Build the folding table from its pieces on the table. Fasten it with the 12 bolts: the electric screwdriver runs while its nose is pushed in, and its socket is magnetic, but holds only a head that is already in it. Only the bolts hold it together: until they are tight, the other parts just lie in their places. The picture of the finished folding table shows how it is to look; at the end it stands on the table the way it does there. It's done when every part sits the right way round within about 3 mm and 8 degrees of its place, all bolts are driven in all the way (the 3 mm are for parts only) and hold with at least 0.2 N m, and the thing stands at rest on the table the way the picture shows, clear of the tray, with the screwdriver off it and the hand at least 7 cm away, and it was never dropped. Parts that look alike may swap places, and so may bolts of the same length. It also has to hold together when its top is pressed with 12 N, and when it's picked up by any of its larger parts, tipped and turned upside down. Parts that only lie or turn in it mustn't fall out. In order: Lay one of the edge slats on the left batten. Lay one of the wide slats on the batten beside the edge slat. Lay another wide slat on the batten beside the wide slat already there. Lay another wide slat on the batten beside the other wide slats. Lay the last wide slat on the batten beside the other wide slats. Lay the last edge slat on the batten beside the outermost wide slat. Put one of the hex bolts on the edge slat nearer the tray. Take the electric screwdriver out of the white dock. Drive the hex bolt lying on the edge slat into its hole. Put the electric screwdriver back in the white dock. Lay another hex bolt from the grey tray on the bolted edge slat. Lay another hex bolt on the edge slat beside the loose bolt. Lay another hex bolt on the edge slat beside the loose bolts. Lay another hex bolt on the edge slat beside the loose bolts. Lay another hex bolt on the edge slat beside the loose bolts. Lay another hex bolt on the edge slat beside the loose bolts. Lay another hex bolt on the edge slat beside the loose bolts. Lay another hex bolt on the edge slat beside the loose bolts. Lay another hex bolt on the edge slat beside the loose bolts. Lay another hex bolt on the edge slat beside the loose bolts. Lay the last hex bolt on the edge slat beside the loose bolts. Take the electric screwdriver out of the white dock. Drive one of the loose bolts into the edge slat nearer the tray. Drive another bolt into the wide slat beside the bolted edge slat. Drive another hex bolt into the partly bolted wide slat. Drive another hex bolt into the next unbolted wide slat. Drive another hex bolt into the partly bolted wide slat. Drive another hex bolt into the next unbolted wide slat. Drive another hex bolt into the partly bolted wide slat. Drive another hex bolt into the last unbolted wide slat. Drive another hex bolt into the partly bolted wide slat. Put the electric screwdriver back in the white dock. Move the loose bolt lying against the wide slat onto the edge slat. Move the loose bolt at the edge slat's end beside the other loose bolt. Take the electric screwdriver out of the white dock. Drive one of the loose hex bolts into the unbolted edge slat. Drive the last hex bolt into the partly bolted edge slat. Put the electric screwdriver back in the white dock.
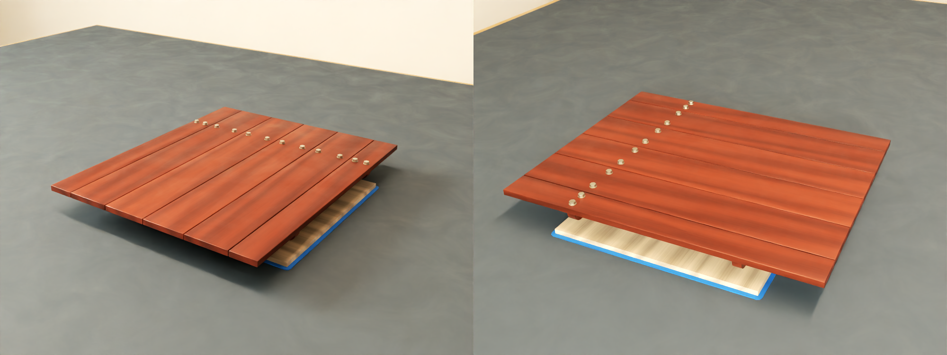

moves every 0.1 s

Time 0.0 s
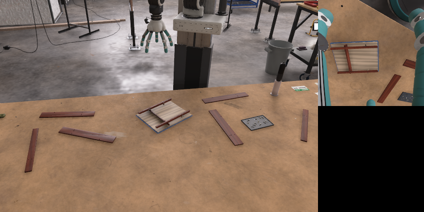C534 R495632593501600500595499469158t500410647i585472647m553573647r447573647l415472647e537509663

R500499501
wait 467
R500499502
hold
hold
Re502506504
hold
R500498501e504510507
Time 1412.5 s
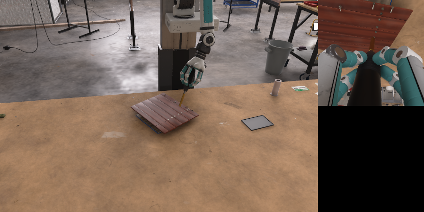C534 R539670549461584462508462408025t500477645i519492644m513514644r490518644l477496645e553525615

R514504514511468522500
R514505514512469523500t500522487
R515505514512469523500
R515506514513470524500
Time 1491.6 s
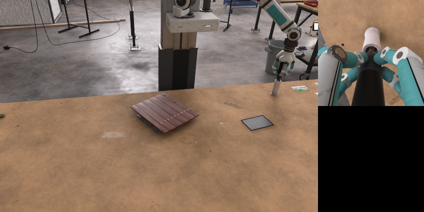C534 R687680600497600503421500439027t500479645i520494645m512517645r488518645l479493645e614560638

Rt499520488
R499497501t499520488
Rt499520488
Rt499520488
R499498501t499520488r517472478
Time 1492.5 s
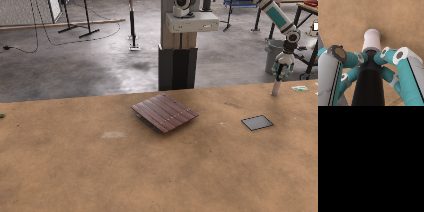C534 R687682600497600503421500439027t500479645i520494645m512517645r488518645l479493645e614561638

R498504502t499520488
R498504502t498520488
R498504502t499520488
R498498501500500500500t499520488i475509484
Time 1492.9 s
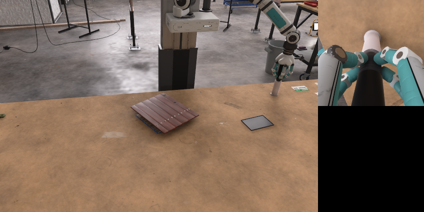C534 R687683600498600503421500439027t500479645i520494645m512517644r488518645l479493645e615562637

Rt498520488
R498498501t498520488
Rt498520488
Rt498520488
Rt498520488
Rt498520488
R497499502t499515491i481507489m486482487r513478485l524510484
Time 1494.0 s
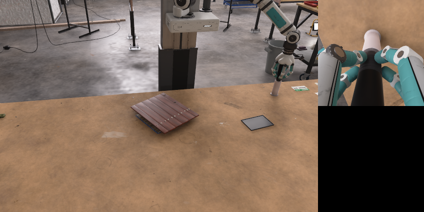C534 R687683600497600503421500439031t500476645i522493645m514518646r487520646l477492646e614562637

R498500501t500500499i500500499m500500499r500500499l500500499
Rt500498500i502500500m501502499r499502499l498500499
Rt500493501i508498501m504507500r495506500l493498500
Rt500487501i514496501m508512501r492509501l488497501
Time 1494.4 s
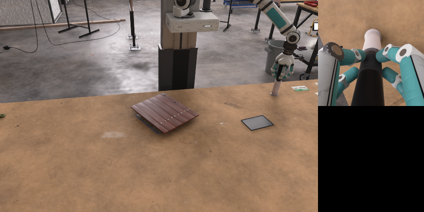C534 R687683600497600504421500439040t500471646i527492646m516522645r484523645l473491645e614562637

Rt500488501i514495501m508511502r492510502l488497502
Ri508497500
Ri503499500
Rl499499500
hold
R499498501t500498500i502499501m501501500r499502500l498499500
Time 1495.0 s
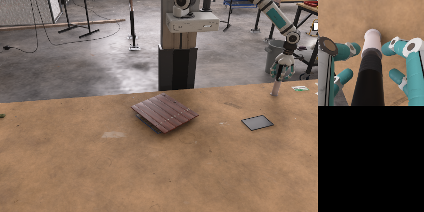C534 R687683600497600504421500439061t500461647i537488646m523531647r478531647l463488647e614563637

R499495502m501502500r498502500
R498492502
R499489501i501500500
R499486500
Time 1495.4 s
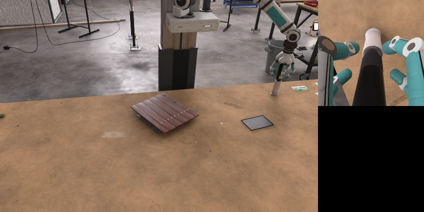C534 R687681601497600504421500439065t500459647i539487647m524533647r476533647l462487647e614561638

R499479500
R498470501
R499462501
R500456501
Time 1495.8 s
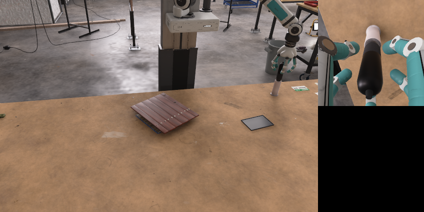C534 R687669600497600504421500439066t500459647i539487647m524533647r476533647l461487647e612553639

R500455501
R500458501
R499467501
R499477501
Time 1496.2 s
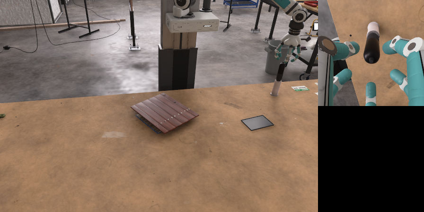C534 R687653600497600504421500439066t500459647i539487647m524533647r476533647l461487647e608544641

R499488500
hold
R499499501
hold
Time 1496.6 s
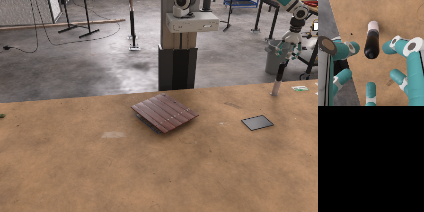C534 R688650600497600504421500439066t500459647i539487647m524533647r476533647l461487647e608543641

hold
hold
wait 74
B500506500
B500517500
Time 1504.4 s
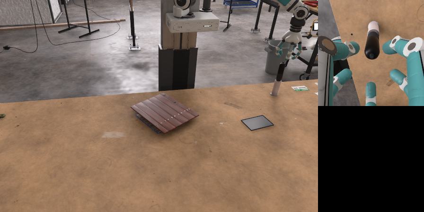C534 R688650600497600504421500439066t500459647i539487647m524533647r476533647l461487647e608543641

B500529500
B500539501
B500545501
B500546500
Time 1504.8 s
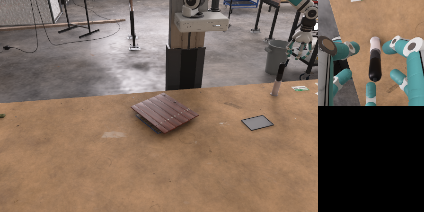C534 R707650603497600504421500439066t500459647i539487647m524533647r476533647l461487647e624544643

B500543500
B500536500
B500527501
B500514500
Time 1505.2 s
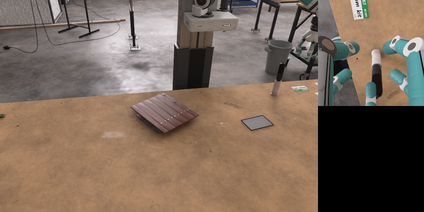C534 R720650605497600504421500439066t500459647i539487647m524533647r476533647l461487647e639543646

hold
hold
hold
hold
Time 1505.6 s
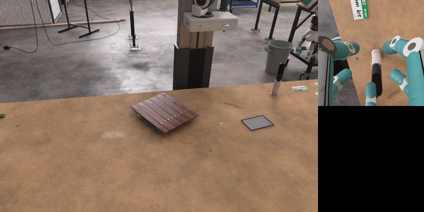C534 R719650605497600504421500439066t500459647i539487647m524533647r476533647l461487647e639543646

hold
hold
hold
hold
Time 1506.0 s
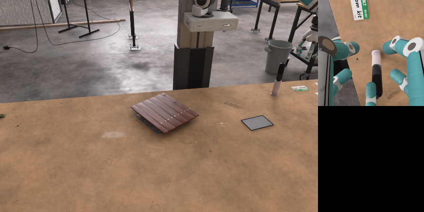C534 R720650605497600504421500439066t500459647i539487647m524533647r476533647l461487647e640543646

hold
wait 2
Rt500498501i503499501m501501501r499501501l497499501
Rt500487504i519494504m508510503r493510503l481494504
Rt500473504i540487502m518524503r483524503l460487502
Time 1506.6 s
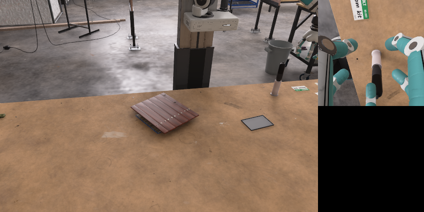C534 R720650605497600504421500439081t500451650i550484650m528539649r472539649l450484650e640543646

Rt500460500i559481488m524533500r476533500l441481488
Rt500466496i552483480m520527497r480528497l448483480
Rt500479496i527491487m513517496r487517496l473491487
Ri512496491l487496491
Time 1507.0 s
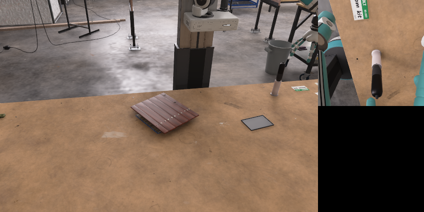C534 R720650605497600504421500439158t500411647i606465635m552571647r448571648l394466635e640543646

Rt500497499i508497493l492497493
Ri504499496
Rl496499496
Ri504499496
Ri504499496
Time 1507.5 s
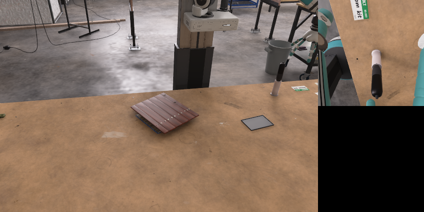C534 R720650605497600504421500439158t500410646i609465633m553572647r447572647l388464629e640543646

Ri504499496
hold
hold
Ri506498494
hold
hold
Ri504498496
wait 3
Rt500501500i502500498
R494497500t500504500m498497500r502498500
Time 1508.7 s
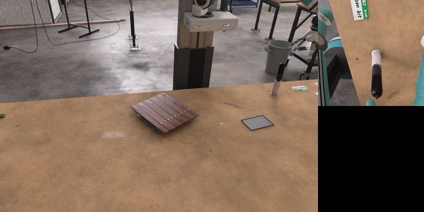C534 R720650605497600504421500439158t500411647i611464631m553572647r447572647l388464629e640543646

R487495499t500506500m497496500r503496500
R475495496t500508500i502499498m495494500r505494500
R462496493t500509500m495493499r505493499
R453497491t500509500m494492499r506492499
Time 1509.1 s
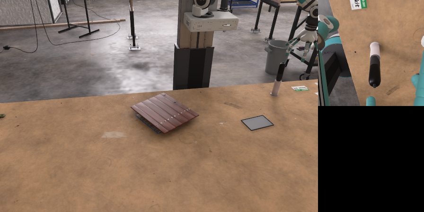C534 R708649602497600504421500439141t500421647i611464631m546563647r454564647l388464629e634536645

R448498491t500508500m494492500r506492500
R447499491500500499500t500506500m494492500r506492500
R447499492t500505500m497496500r506492500
R448499492t500506500m496495500r507491500
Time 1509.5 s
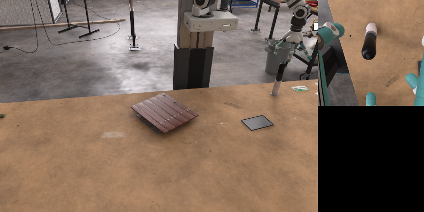C534 R686649598499600504421501439121t500430647i612464630m541556647r461554647l388464629e623525644

R449499492t500507500m495494500r506491500
R449500492t500508500m494492500r506491500
R448500492499500500500t500508500m494491500r506492500
R447500492t500507500m494491500r507491500
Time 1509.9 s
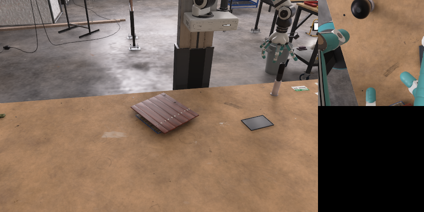C534 R664649594499600503421501439098t500440647i612464630m534546647r468543647l388464629e612517644

R447499491t500507500m493491500r507491500
R448499489t500507500m493491500r507491496
R448499488500501500500t500509500m493491496r506491492
R447500489t500510500m493490492r506492489
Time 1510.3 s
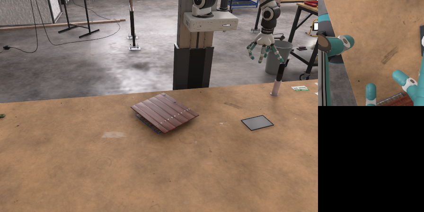C534 R642649589500600503420502439072t500450647i612464630m525535644r477531641l388464629e602513643

R446500491t500510497m494491489r503496494
R447498492t500510493m494492490r503496494
R447497492t500511490m494492494r504495496
R448497491499500500500t500511489m494492497r505493497
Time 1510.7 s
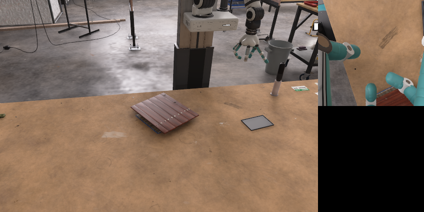C534 R620649585500600503420502439048t500464638i612464630m517524633r482525633l388464629e592509643

R449498490t500510493m494492499r506492499
R449499490t500508496m494491499r506491499
R448500490500500500500t500506499m497496500
R447499489t500505500m497496500r503496500
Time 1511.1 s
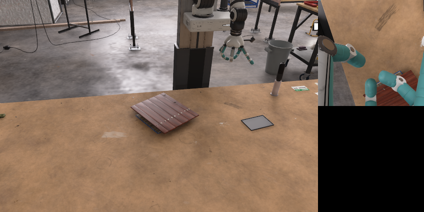C534 R598649580501600502421502439027t500474633i612464630m512516633r488516632l388464629e582508642

R447498490t500505500m498497500r503496500
R447498491t500505500
R448499491t500505500
R449499491t500505500
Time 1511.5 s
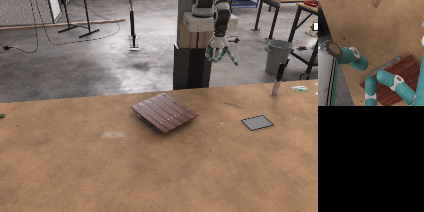C534 R576648575501600502420502439018t500481633i612464630m510513633r491513633l388464629e574508640

R449498490500500500500t500501499m499499499r501499499
R449498490t500504497i499500501m497496497r503496497l502500502
R449499490t500502500i502500498m499500500r500501500l499500500
R449499490499501500500i502500498m501501501r499501501
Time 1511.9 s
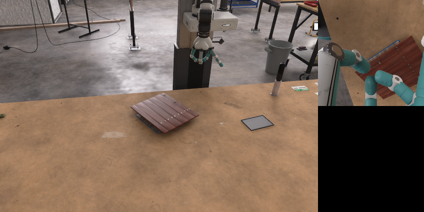C534 R555648570502600502421503439013t500484632i611464631m508512631r492512631l387463629e565510637

R449500490
R449500490i503499497m501501501r499501501
R449501490
R451507491
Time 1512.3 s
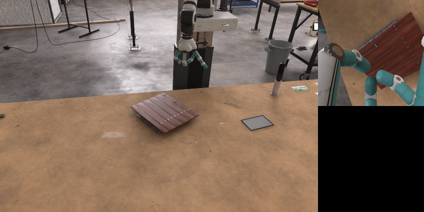C534 R533649566503600501420503440016t500484632i612464630m509513633r491513633l387463629e556513634

R455516493i502499498
R467529495500500500500
R483542497i501499499
R495551500
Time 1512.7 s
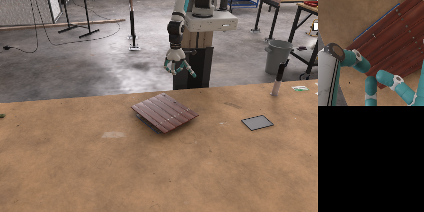C534 R521663563503600502420504440016t500484632i613463629m509513633r491513633l387464629e547523625

R499553501
R500552503
R500552503
R501551503
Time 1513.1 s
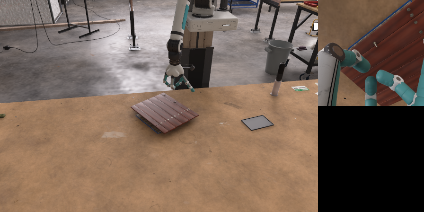C534 R521686564503600502420503440016t500484632i613463629m509513633r491513633l387464629e542536615

R502548501
R502539500
R501528500
R500516501
